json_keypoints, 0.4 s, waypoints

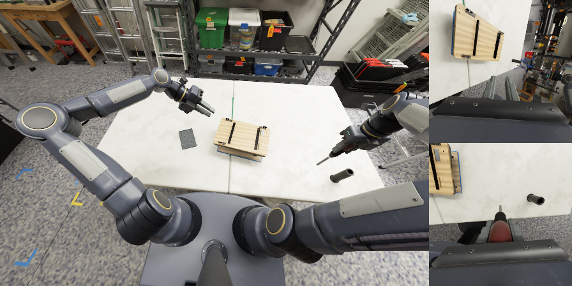R 359 -463 308, 0 0 -100, 0 -100 0, 35. L 470 67 348, 0 -79 -62, 0 -62 79, 21. Base. Camera 42 6 798, 52 5 -85, 10 -100 0
{"right": {"points": [358.5, -463.2, 428.1, 358.8, -435.6, 308.1, 358.9, -490.2, 308.0]}, "left": {"points": [470.4, 161.1, 421.6, 470.0, 54.1, 363.7, 469.9, 79.1, 331.7]}, "base": [0.0, 0.0, 0.000]}

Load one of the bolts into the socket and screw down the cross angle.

{"right": {"points": [357.4, -461.1, 430.0, 357.8, -451.0, 310.0, 357.9, -471.3, 310.0]}, "left": {"points": [469.3, 163.0, 421.9, 469.0, 55.9, 364.1, 469.0, 80.9, 332.0]}, "base": [-0.3, 79.5, 0.001]}
